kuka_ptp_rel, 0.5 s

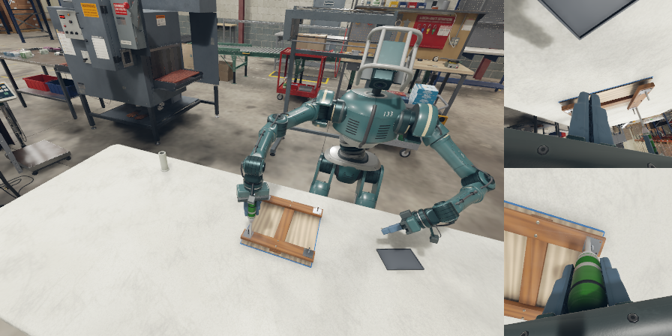R joints 89 31 -94 36 93 -86 -25, 627 -365 937, 1 0 -100, 50 -87 0, 31. L joints 42 50 -53 98 96 -64 93, 456 139 867, 4 -69 -72, 88 -33 36, 2. Torso joints 394. Base. Camera 1263 -159 1595, -78 -26 -56, -34 94 4

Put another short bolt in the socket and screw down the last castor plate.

R: PTP_REL {A1 -0.08, A2 -0.03, A3 0.01, A4 -0.04, A5 -0.02, A6 0.07, A7 -0.02}
R: GRIP(0.0)
L: PTP_REL {A1 -11.11, A2 -5.50, A3 5.89, A4 -0.10, A5 15.41, A6 10.86, A7 7.53}
L: GRIP(0.0)
